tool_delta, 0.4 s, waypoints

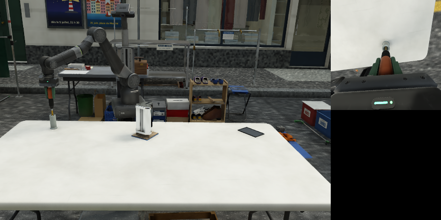R -736 537 1888, 0 100 1, -100 0 4, 29. Base. Camera 1518, 1 31 95, 100 -2 0

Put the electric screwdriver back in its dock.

R501500539500499500471 B500500500
